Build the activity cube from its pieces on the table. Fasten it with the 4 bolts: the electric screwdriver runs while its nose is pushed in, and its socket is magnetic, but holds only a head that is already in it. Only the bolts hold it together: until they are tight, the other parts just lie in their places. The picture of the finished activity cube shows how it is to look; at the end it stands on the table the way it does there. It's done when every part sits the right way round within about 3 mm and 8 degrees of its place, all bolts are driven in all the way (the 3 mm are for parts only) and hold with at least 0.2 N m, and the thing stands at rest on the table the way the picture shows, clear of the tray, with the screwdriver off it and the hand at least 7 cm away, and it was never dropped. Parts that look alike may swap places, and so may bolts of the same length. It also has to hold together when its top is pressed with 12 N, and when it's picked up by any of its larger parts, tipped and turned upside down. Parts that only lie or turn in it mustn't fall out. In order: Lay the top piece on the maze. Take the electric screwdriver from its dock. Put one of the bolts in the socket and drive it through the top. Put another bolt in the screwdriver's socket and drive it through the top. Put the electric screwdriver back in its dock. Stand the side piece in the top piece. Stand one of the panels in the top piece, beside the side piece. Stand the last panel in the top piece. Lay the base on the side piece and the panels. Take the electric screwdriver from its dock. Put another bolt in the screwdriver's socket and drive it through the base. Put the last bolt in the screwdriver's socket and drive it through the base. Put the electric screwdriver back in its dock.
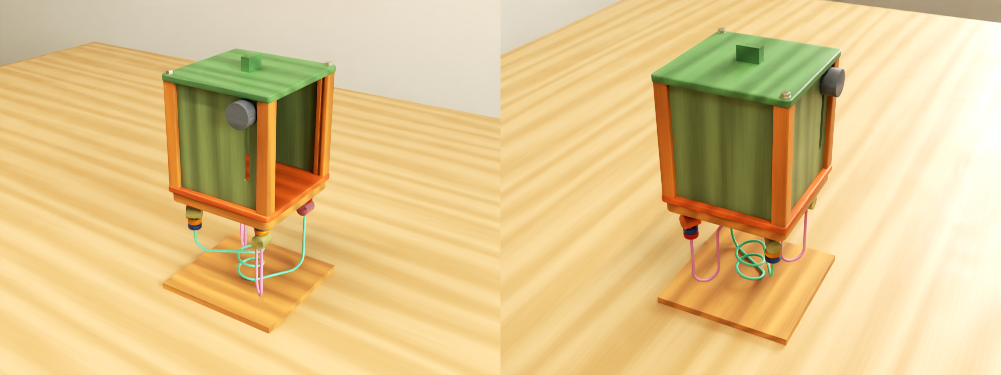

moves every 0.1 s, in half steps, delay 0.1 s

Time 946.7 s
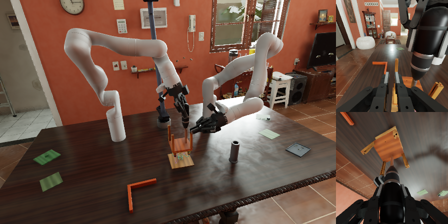C526 R513601444535593491525500597036e409517439 L521615432406524475474502597012e623533489

hold
hold
hold
hold
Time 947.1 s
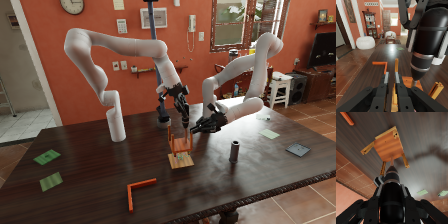C526 R513601444535593491525500597036e409517439 L521615432406524475474502597012e623533489

hold
hold
hold
hold
